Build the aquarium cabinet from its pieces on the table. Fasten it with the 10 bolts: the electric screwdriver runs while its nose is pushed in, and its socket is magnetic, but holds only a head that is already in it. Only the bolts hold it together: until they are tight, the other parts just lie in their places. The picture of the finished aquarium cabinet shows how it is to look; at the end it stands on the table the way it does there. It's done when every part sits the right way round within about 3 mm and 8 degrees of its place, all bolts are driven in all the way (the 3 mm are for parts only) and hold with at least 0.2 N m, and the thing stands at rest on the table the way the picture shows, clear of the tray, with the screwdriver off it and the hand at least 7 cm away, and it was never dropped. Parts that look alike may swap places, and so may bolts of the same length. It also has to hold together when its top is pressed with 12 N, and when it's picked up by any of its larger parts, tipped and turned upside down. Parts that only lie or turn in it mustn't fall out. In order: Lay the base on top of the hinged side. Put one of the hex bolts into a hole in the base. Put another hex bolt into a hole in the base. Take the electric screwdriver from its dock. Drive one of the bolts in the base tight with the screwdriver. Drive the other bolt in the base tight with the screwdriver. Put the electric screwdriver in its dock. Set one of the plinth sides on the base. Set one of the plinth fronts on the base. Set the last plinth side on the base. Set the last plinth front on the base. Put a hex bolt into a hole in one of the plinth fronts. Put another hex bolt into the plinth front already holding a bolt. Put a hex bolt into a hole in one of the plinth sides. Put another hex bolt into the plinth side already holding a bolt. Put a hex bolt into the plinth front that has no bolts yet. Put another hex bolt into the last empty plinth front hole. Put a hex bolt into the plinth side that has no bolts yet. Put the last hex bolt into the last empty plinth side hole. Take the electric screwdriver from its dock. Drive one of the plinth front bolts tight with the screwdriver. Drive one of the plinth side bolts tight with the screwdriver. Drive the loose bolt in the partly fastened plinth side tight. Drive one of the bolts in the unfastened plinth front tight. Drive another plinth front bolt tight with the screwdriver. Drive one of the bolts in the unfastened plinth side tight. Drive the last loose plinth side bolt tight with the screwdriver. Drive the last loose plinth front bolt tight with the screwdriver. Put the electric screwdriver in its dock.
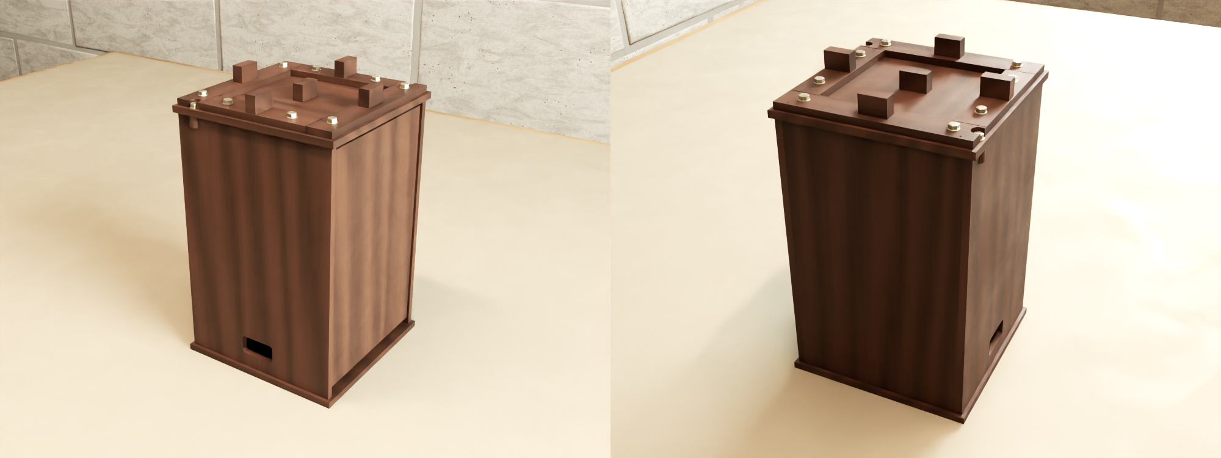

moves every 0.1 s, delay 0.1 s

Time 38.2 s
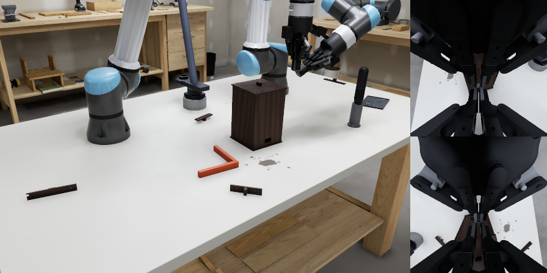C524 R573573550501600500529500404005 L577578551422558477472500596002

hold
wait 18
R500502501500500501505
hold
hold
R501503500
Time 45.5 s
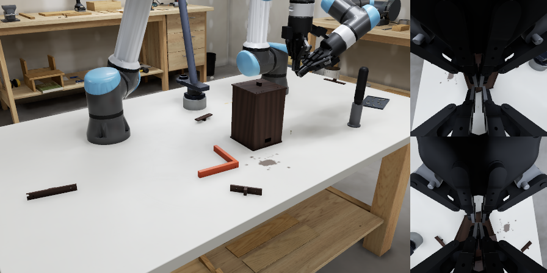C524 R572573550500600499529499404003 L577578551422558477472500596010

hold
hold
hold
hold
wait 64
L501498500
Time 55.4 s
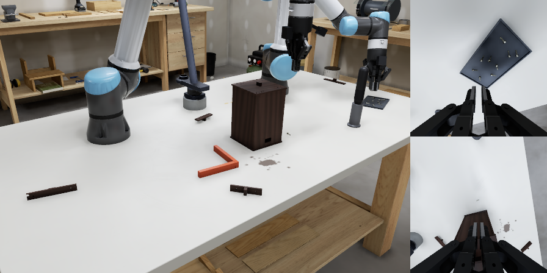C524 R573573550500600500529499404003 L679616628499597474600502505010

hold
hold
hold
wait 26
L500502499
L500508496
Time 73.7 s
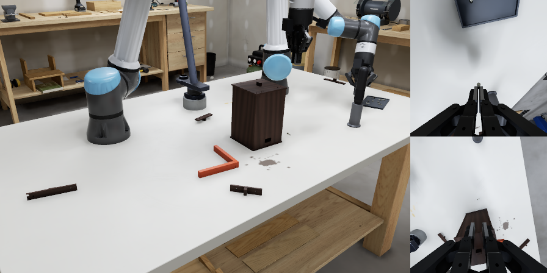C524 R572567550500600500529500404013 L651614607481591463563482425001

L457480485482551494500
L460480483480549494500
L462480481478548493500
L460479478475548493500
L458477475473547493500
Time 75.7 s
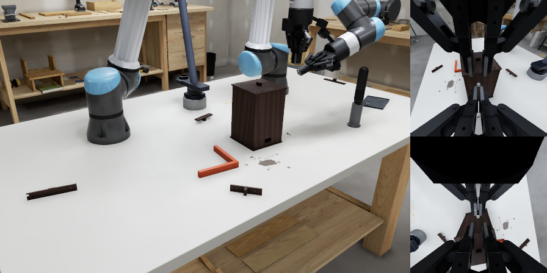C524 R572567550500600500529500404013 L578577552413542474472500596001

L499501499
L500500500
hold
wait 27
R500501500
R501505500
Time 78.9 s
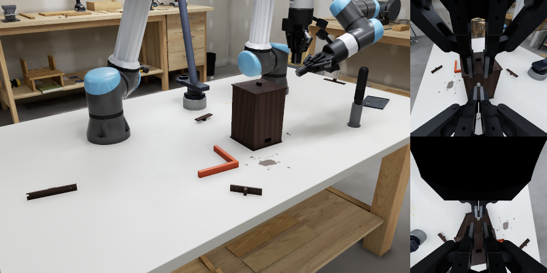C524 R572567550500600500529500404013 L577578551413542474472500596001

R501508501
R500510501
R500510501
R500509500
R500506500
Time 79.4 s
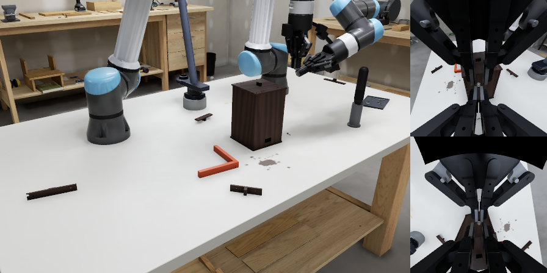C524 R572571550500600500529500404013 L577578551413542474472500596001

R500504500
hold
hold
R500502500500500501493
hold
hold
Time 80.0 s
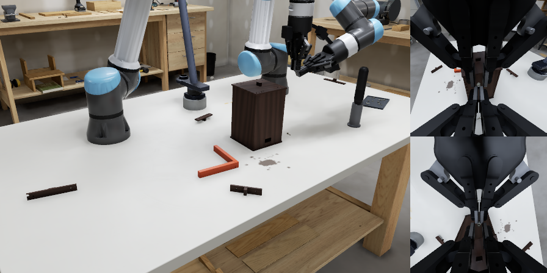C524 R572572550500600500529500404013 L577578551413543474472500596001

hold
hold
R500502501
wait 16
R500502501500500500505
hold
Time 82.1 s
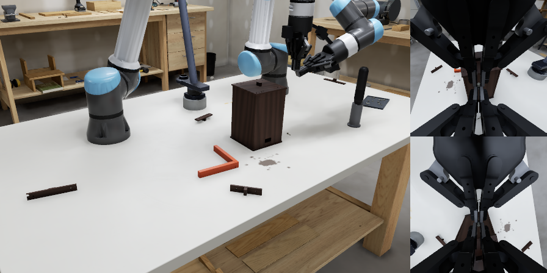C524 R572572550500600500529500404005 L577578551413543474472500596001

hold
R500502500
hold
R500503500
R501503500
R501503500
hold
R500503500500500500496
hold
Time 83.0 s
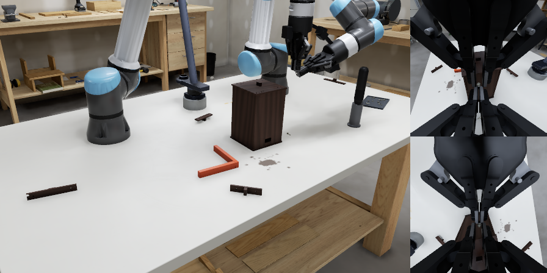C524 R573573550500600500529500404011 L577578551413543474472500596001

hold
hold
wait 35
L499498500500500501514
L499498500500500501504
hold
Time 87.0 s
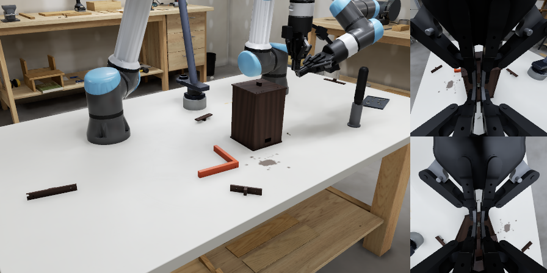C524 R572572550500600500529500404006 L577578551413543474472500596014

hold
L500499499
hold
hold
L502498500
L504496501
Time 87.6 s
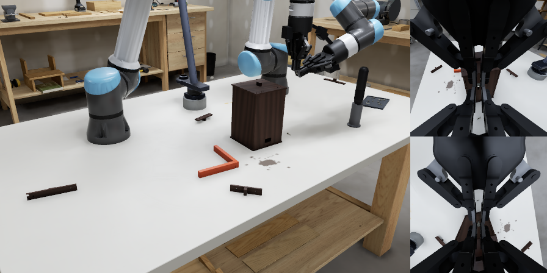C524 R573573550500600500529500404005 L577578551413542474472500596009

R498502499 L511494504502498500500
R494502496500501501500 L519492508505496501500
R488500490500503501500 L523494513513492502500
R481496484500505500500 L525498518522487502500
R473494478500507500500 L527502523531480503500
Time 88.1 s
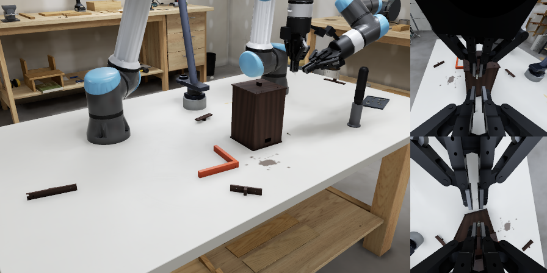C524 R570573548500600500527500404005 L585575555415544472465490593010

R466493472500509500500 L529506526538474504500
R465494469500510500500 L529509527540470504500
R465496467500510501500 L529510527540468504500
R465502468500509501500 L528511528539466505500
R465507471500509501500 L528512528538464505500
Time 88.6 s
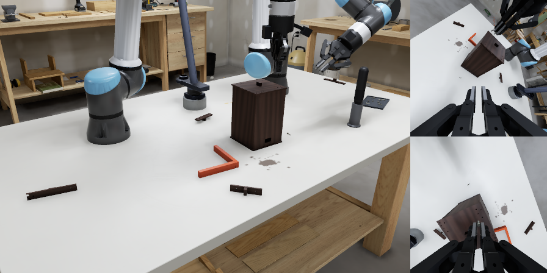C524 R553570533500600501511501401005 L600578568426559468433438541010

R469512476499508501500 L530514528537462505500
R477515482499506501500 L531515527535461505500
R487515489499504500500 L529516525532460505500
R493513495 L527516524530459505500
R497509498 L526516525529457505500
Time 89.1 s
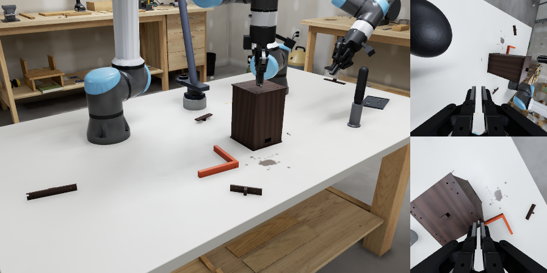C524 R539576522500600501498501400005 L616585582443574465445434449010

R500505499 L525515525527456505500
L526515525525454505500
L528515525523452505500
R500500500 L528515525520452505500
L528515525519452504500
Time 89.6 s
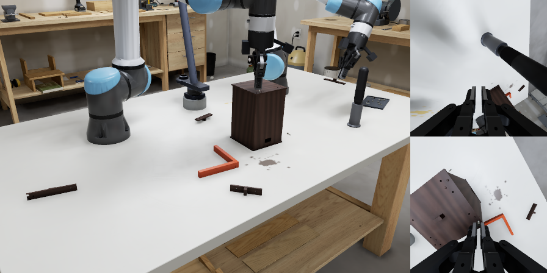C524 R538579521500600500498500400005 L631593595464587465517469406010

L527516525517451504500
L526516525515449503500
L525515525513449503500
L525514525511449503500
L526514525509448502500
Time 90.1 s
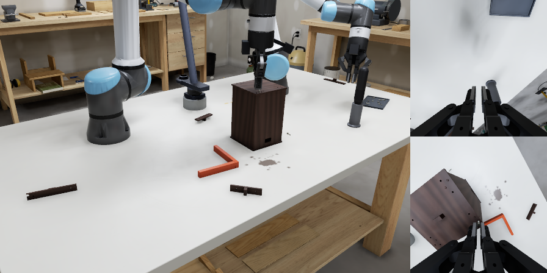C524 R538579521500600500498500400005 L646601608487594470589497454010

L526513526507447501500
L525513525505448500500
L525513523504448499500
L525514522502449498500
L526515523500449497500
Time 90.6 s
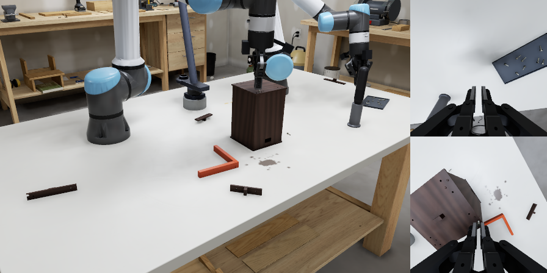C524 R538579521500600500498500400005 L660608621509597479589501546010

L523515520499457497500
L518516515499467497500
L511513509500479498500
L505510504500489499500
L502506501
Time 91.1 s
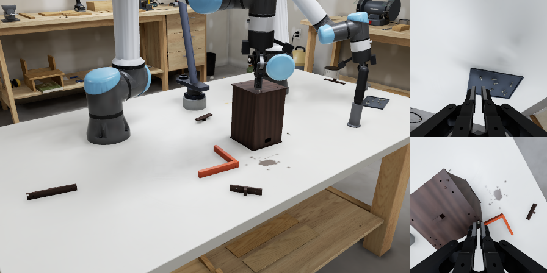C524 R538579521500600500498500400005 L670615630523597490539500592010

hold
hold
hold
hold
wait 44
L501502500
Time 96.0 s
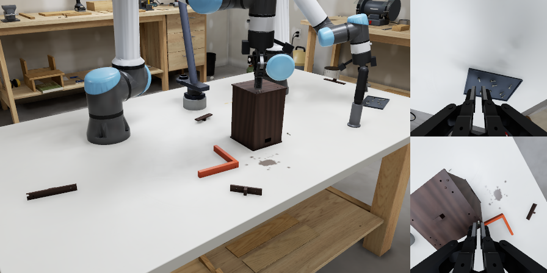C524 R538579521500600500498500400005 L671617631524597491536500593010

L504509499
L508516498500501500500
L512524497500502500500
R501501501 L512526497500502500500
R500501501 L507519498
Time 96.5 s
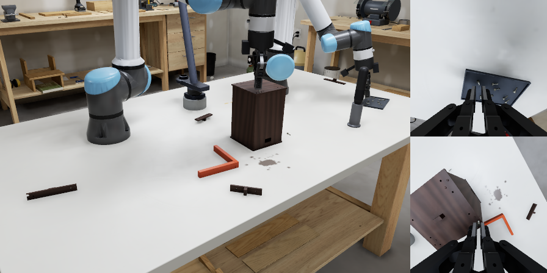C524 R538579521500600500498500400005 L675625630523597490537500593010

R499501500 L503511499500501499500
L501506499
R499501500 L500505500
R498501501 L500503500
R499501501 L500501499500500500497
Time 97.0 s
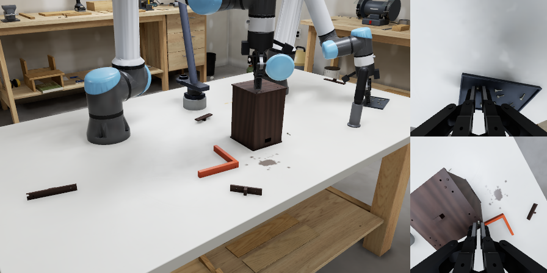C524 R537580522500600500498500400005 L676630629524597490539500592010

hold
hold
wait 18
R500502500 L500499500
R500503500 L500498500
L500496500
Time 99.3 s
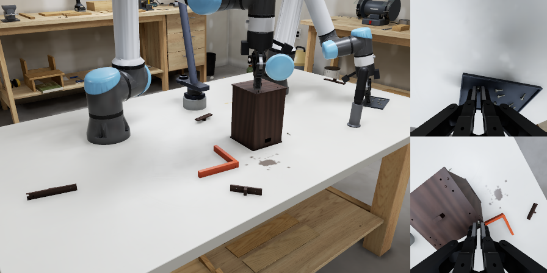C524 R537580522500600500498500400005 L676630629524597490539500592006

L500494500500501500500
L500494500500508500500
L500496500500518500500
L499498500500526500500
L499500499500528500500
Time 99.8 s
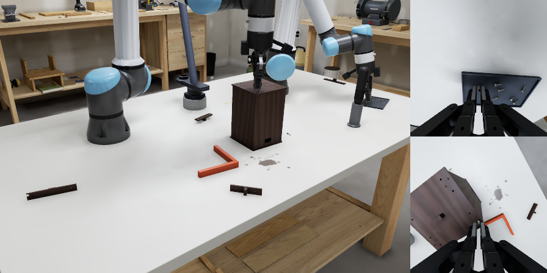C524 R537580522500600500498500400005 L676627629522597486555500584006

L500503500500521500500
L500506500500510501500
L500506500
L500505499
L500503500
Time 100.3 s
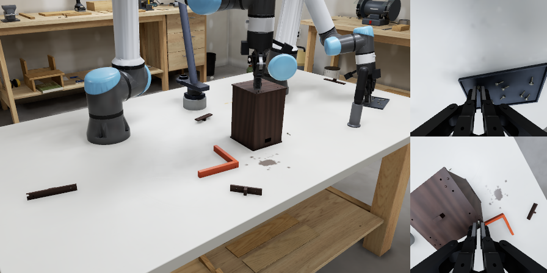C524 R537580522500600500498500400005 L676629629517597481574500567006

hold
hold
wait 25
L500500500500500500506
R500500500
R499498500
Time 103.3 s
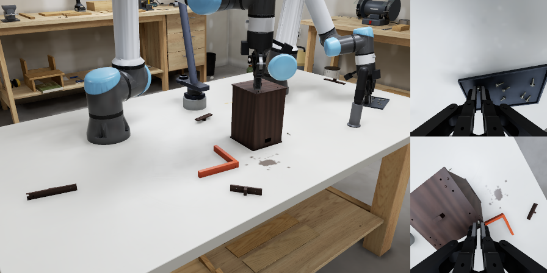C524 R537580522500600500498500400005 L676630629517597481574500568013

R500499500
R501500500
R501501500 L500498500
R501501500 L500494500500499499500
L498486502500495499500
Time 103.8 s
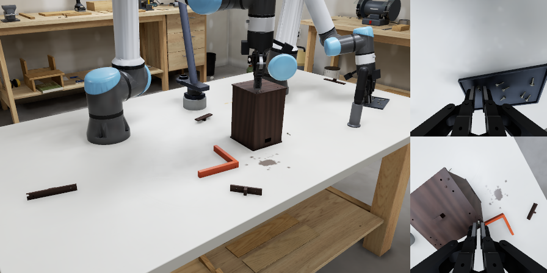C524 R537579522500600500498500400005 L676629629517597481574500568012

R501501500 L495479504500492500497
R501501499 L493475505500490500500
R501501499 L493476505500489500500
R502501499 L495483504500491501500
L497491503500494501500
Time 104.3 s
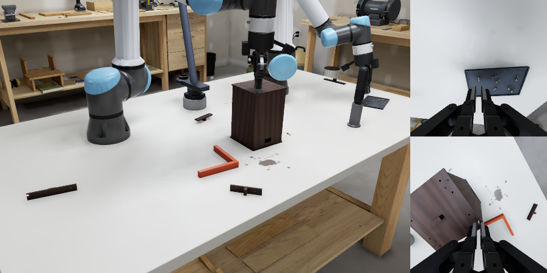C524 R538580521500600500498500400005 L673618631521596484562500579009

R500501500
hold
R499500500 L500500500
hold
hold
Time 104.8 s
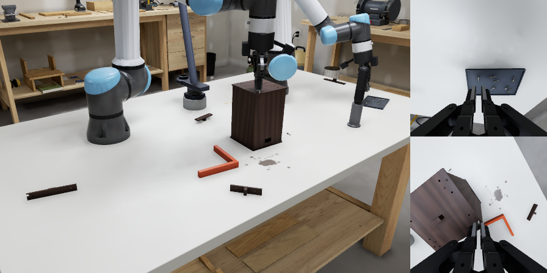C524 R538580521500600500498500400005 L672617631521597485559500581009

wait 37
R500501500 L502503499
R500502500 L506510496
R500502500 L510518493
R500502500 L511525492
R500502500500500500505 L510526493
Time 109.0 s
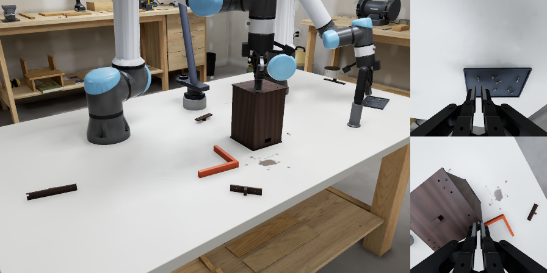C524 R538581521500600500498500400005 L675622629521597485559500581009

L506519495
L502510498
L500505500
R500498500 L500504500
R500496500
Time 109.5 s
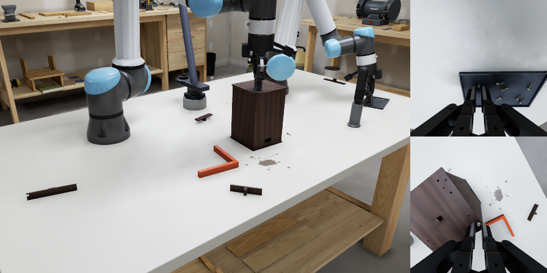C524 R538581521500600500498500400011 L677630628521597485559500581009

R500493500 L500501500500500500491
R500491500 L500501500500500499500
R500490500 L500499501
R500492500 L500501501499500499500
R500495500 L500502500499500499500
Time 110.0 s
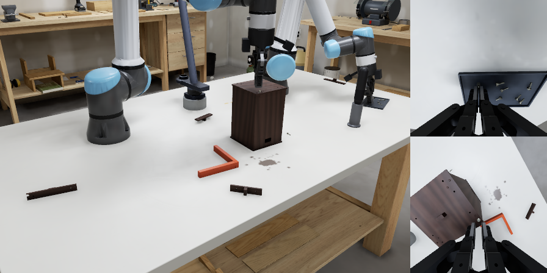C524 R538577521500600500498500400011 L678630628522596485559499581002

L500501500499500499500
hold
hold
hold
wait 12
R501499501
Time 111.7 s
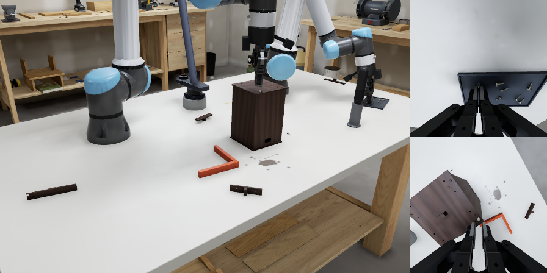C524 R538576521500600500498500400011 L678630628523596484559500581002

R505498503500499500500 L500498499
R510497507500498500500 L499493498500501500500
R518495513500495500500 L495486496501507500500
R525493520500493500505 L491480493501515500500
R530490525500492500500 L484479488501527500500
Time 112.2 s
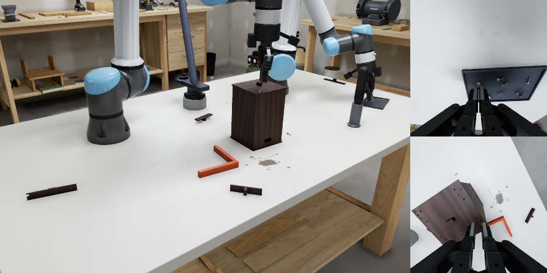C524 R544574526500600500503500400011 L676626627522596483565499576002

R533489529501491500500 L478479483501539500500
R533488531501491500500 L474480478500547500500
R532489532501491500497 L471480475499552500500
R533489529500491500500 L469481474497554498500
R532492525500491500500 L469480474494554497500
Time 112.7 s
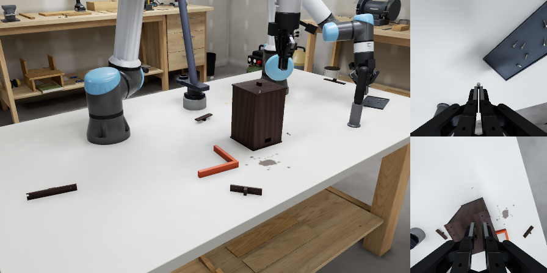C524 R561568541499600500519500402013 L663615616505596472600496507002

R526495520501493499500 L468479474492554497500
R518498515501495499500 L469477474491553496500
R510501509 L468476473489552495500
R505503504 L468476472487552495500
L467475472484552494500
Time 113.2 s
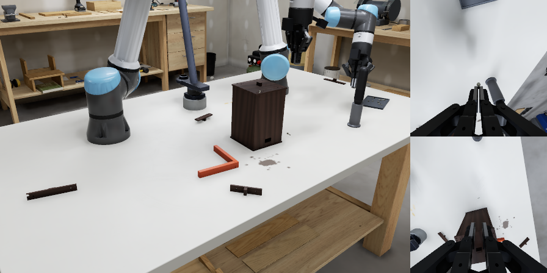C524 R572567550499600500529500404013 L645603602481591463560481422002

L467475474482550494500
L468477474480549494500
L468478473478550494500
L468478474475548494500
L467478474473547494500
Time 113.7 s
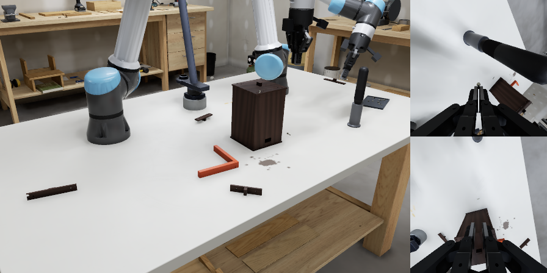C524 R572567550500600500529500404013 L627590588456581462473447420002

L467479474471544494500
L467480473469543494500
L467481473467542494500
L467484472465541494500
L465488471462540494500
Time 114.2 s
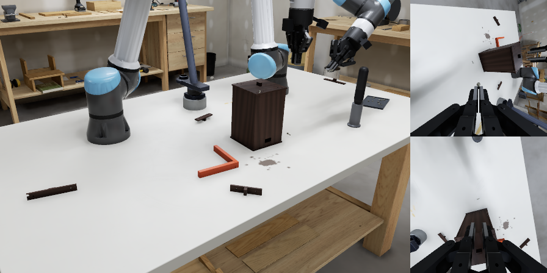C524 R572567550500600500529500404013 L609579574435567464428431501002

L464492471461537495500
L462494469459536496500
L463496469459533496500
L464500472462528497500
L466503476467522498500
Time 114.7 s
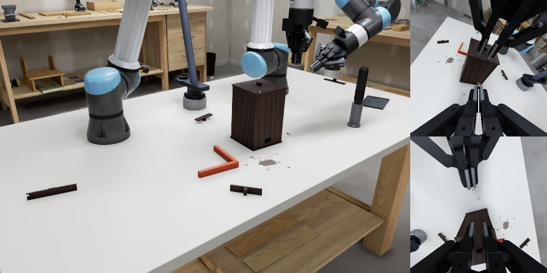C524 R572567550500600500529500404013 L589576558418550471453471584002

L471506482476515499500
L478506488486509500500
L487505493494503500500
L494504496498501500500
L498501499
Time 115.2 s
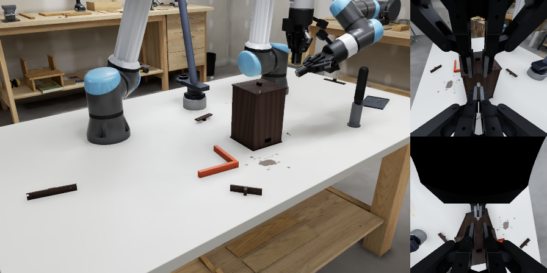C524 R572567550500600500529500404013 L577578551413543475472500596002

L499500500
hold
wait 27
R500501500
R499505500
R499510500
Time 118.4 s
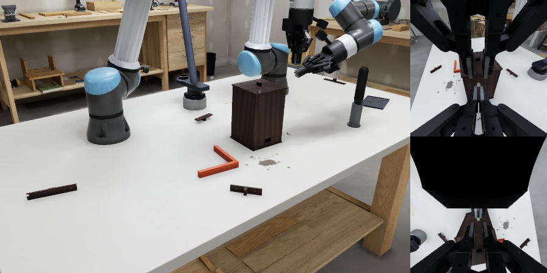C524 R572567550500600500529500404013 L576578551413542475472500596002

R498512499
R498511499
R499508500
R500505500
R500503500
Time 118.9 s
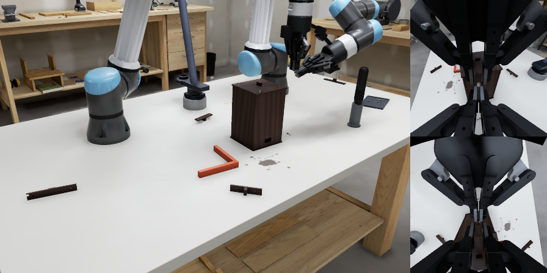C524 R571572550500600500529500404013 L576578551413542475472500596002

hold
R500501500
R500501500500499500494
hold
hold
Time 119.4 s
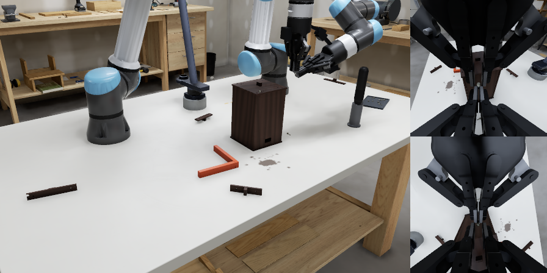C524 R571573550500600500529500404008 L576578551413542475472500596002

hold
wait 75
L500500500500500500514
L500500500500500500504
hold
R500500500
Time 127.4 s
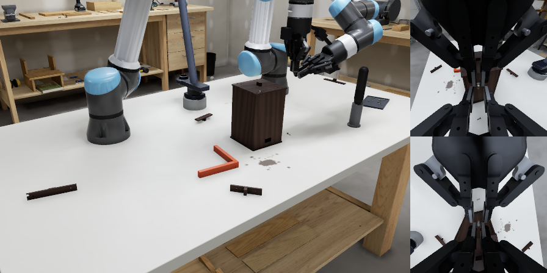C524 R571573550500600500529500404006 L577578551413543475472500596009

hold
hold
L501499500
L503498501
R499500500 L507497502
R496498502 L515495504500500498500
